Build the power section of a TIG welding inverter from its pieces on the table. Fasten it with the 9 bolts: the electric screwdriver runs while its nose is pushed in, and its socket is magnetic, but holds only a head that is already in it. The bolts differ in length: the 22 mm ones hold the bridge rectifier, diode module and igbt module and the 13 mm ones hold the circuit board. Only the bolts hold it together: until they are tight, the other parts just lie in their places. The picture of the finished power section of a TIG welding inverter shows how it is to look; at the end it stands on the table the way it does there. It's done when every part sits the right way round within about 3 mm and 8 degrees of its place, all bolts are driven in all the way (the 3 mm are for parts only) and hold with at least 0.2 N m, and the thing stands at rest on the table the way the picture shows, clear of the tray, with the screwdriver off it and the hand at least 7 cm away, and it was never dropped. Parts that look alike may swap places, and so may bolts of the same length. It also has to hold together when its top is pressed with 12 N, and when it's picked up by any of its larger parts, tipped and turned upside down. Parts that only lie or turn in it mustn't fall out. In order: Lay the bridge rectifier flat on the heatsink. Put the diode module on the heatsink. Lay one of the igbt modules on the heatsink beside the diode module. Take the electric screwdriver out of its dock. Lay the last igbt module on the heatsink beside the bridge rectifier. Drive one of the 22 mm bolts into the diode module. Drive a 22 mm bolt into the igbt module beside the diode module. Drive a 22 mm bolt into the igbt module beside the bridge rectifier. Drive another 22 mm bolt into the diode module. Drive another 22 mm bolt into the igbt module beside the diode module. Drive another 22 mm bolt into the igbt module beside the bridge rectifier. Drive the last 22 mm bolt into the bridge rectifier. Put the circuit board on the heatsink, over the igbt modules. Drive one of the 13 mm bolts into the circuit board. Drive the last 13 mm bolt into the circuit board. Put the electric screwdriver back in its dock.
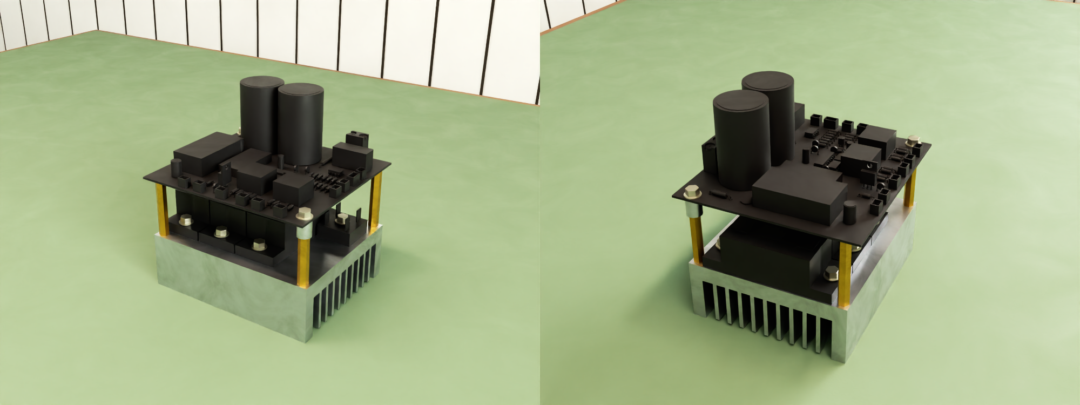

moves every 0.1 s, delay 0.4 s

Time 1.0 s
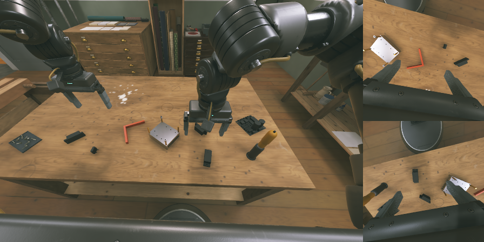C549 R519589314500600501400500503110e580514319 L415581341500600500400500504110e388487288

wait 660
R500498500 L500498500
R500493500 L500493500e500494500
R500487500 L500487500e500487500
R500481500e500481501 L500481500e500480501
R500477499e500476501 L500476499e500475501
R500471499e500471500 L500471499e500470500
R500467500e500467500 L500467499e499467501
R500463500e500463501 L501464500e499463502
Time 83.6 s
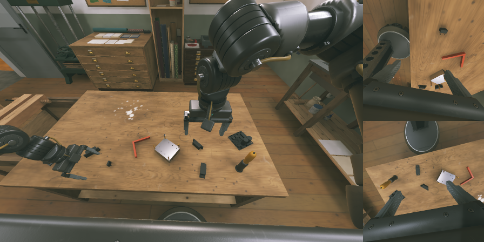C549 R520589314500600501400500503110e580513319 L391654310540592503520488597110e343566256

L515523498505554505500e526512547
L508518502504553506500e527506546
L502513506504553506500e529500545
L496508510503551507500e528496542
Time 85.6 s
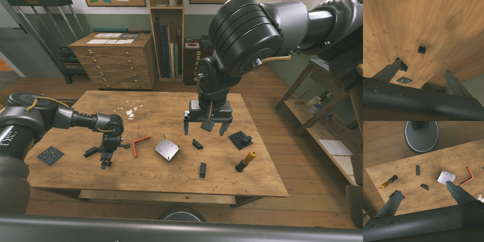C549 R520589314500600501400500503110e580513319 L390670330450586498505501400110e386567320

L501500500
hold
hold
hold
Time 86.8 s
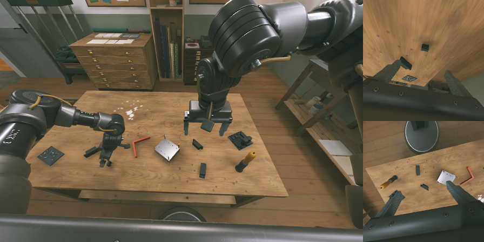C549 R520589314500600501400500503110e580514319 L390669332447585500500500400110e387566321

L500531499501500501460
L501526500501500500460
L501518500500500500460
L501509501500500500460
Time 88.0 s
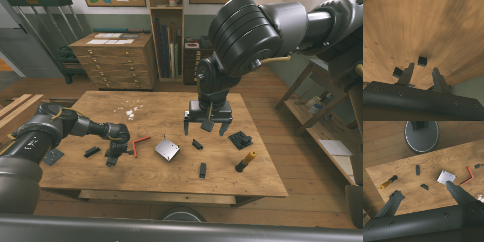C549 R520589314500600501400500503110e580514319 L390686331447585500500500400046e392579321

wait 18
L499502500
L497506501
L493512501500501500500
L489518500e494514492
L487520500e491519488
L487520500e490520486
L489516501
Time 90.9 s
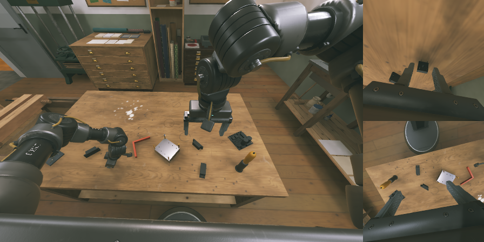C549 R520589314500600501400500503110e580514319 L384696332447585500500500400046e390586317

hold
hold
L500500500500500500460
L500500500500500500460
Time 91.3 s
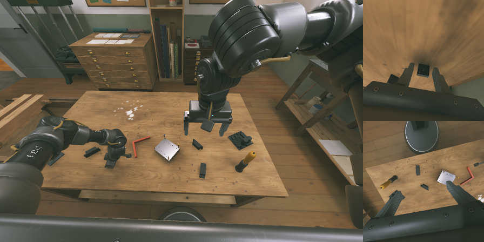C549 R519589314500600501400500503110e580514319 L382698332447585500500500400046e389589315

L500500500500500500460
L500499500500500500460
L500499500500500500472
hold
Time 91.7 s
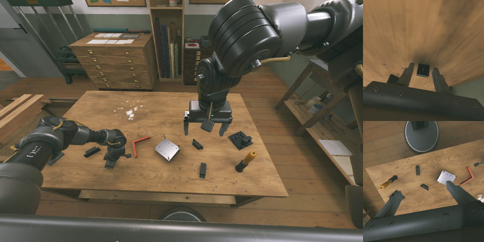C549 R520589314500600501400500503110e580514319 L382698332447585500500500400046e389589315

hold
L501499500
L501497500
L501491500
L500485500
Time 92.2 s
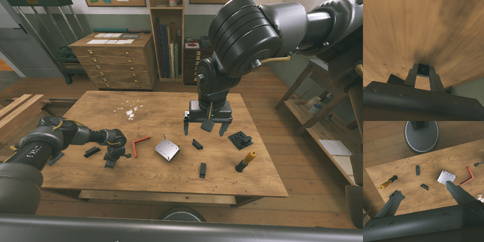C549 R520589314500600501400500503110e580514319 L382698332447585500500500400028e389589315

L500483500
L499485499
L500489500
hold
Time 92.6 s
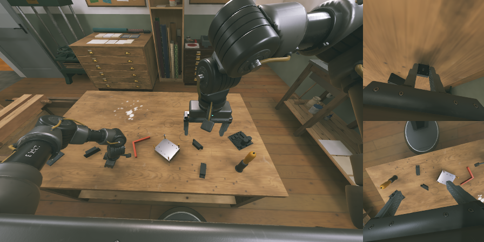C549 R520589314500600501400500503110e580514319 L382696332447585500499500400028e389588315

hold
hold
hold
hold
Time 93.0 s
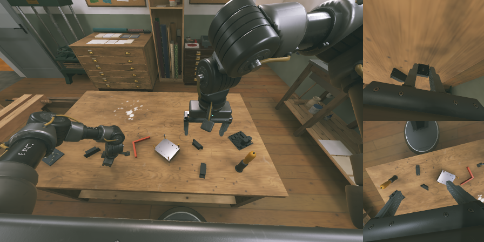C549 R520589314500600501400500503110e580514319 L382691332447585500499500400028e386584315

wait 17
L500500500501500499500
L499500500503499496500
L498499500506498492500
L498499499510496486500
L497499499514494480500
L496499498517492474500
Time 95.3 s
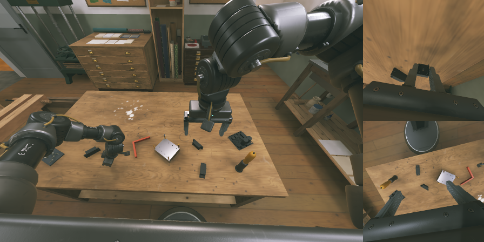C549 R520589314500600501400500503110e580514319 L382691332447585501500500400028e386583315

L495498498519490470500
L495498499518490468500
L496499500517490467500
L498501501515491466500
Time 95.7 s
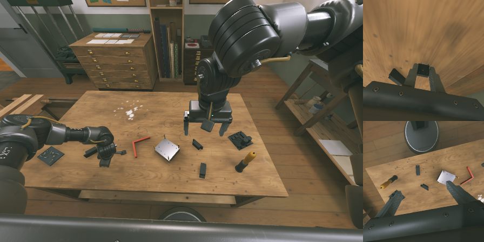C549 R519589314500600500400500503110e580514319 L381691332462592509506512401028e373579307

L499502501514491465500
L500504502512492464500
L500506501510492463500
L501507501508493463500
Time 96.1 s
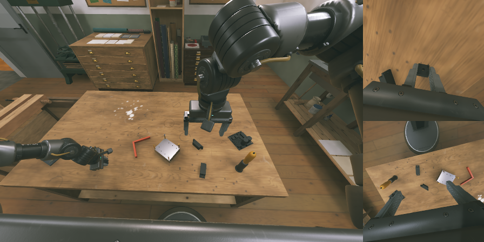C549 R520589314500600501400500503110e580514320 L380691332498596528528527408028e354575284

L501508500506495465500
L501510500505497470500
L501511499503498477500
L501512497502498486500
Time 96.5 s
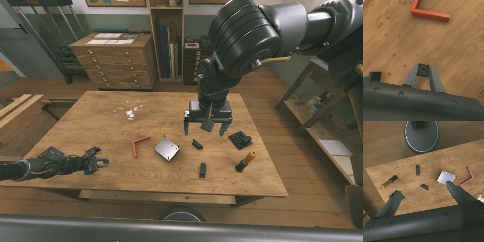C549 R520589314500600501400500503110e580514320 L379692333537582544551522417028e349579272

L501512497501499493500
L501508498
L501505499
hold
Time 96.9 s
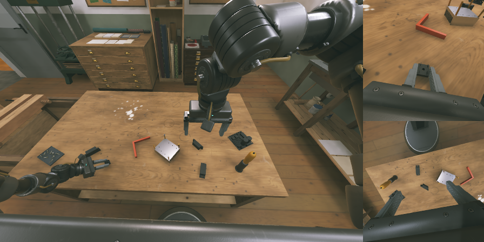C549 R520589314500600501400500503110e580514319 L380696333563558552561504421028e356598269

hold
hold
hold
hold
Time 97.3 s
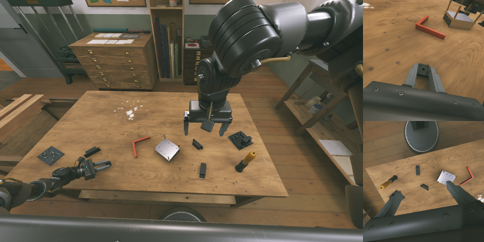C549 R520589314500600501400500503110e580514319 L380699332566553553562501421028e361606267

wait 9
L501502500499500500518
hold
hold
hold
L501500499500500500500
hold
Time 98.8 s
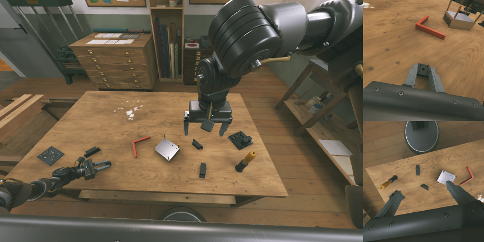C549 R520589314500600501400500503110e580514320 L379699332566553552562500421029e361606267

L501500500499500502500
L500498501497500505500
L500496502493500509500
L500494502487500516500
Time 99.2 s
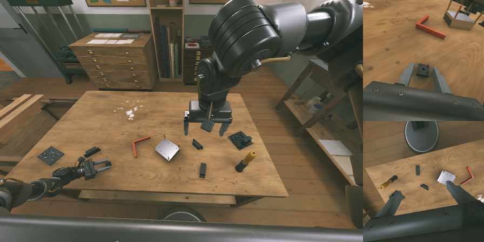C549 R520589314500600501400500503110e580514319 L380699332566553552562500421046e361606267

L501493500482500522500
L501492496478500527500
L501491495476500530500
L500489497475501531500
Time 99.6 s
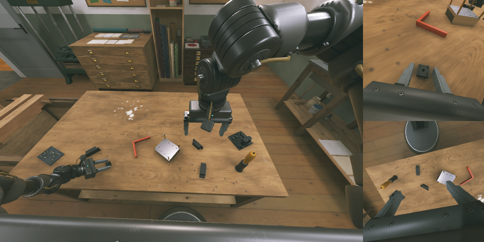C549 R520589314500600501400500503110e580514319 L380698333561562549562501422046e358600269

L499487499476501529500
L497486500480501525500
L497485500485500520500
L497487499490500513500
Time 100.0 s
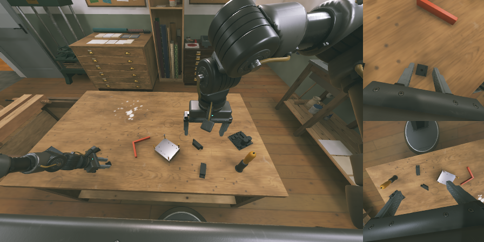C549 R520589314500600501400500503110e580514320 L380696332533590527562501422046e353580279

L499490499494500507500
hold
hold
hold
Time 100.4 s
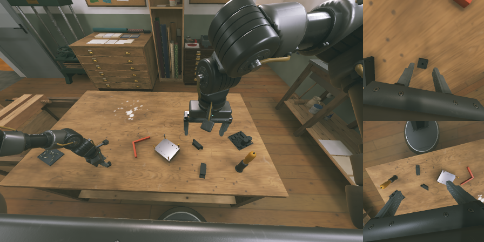C549 R519589314500600500400500503110e580514319 L379690331503600504562501421046e359572292

hold
hold
hold
hold
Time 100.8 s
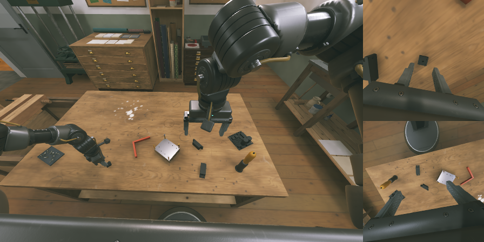C549 R520589314500600501400500503110e580514320 L379688331499600500561501421046e361571296

hold
hold
hold
hold
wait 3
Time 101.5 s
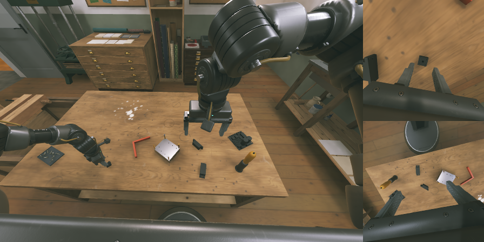C549 R520589314500600501400500503110e580514319 L379688331499600500561501421046e361571296

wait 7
L500502500
L500506501
L500512501
L499518501
L499521501
L499521501
L499518500500499500500
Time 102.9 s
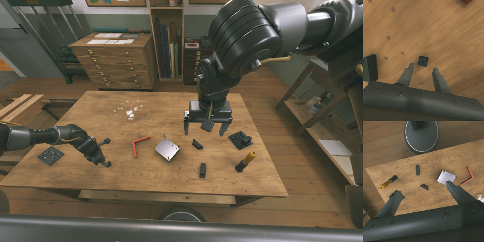C549 R520589314500600501400500503110e580514319 L379689332500600500561500421046e361572296

L500513500
L500508500
L500504501
hold
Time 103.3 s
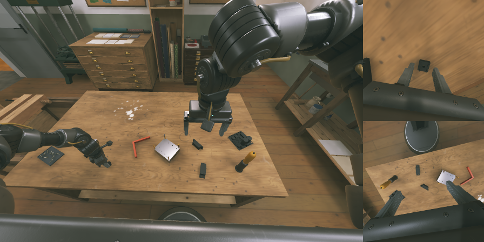C549 R520589314500600501400500503110e580514319 L379697332500600500561500421046e364577298

hold
hold
L500500499500500500460
L500500500500500500460
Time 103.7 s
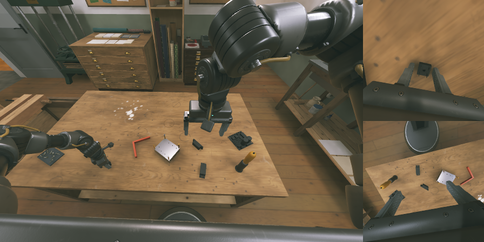C549 R520589314500600501400500503110e580514319 L379701332500600500562500422046e366580299

L500500500500500500460
hold
L501500500500500500469
hold
L500499500
L500497499
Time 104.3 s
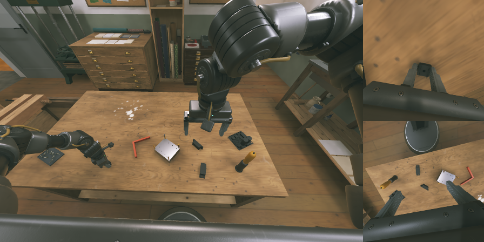C549 R520589314500600501400500503110e580514319 L379701332500600500562500422028e366580299

L500492499
L500487500
L500482501
L499479500
L500480500
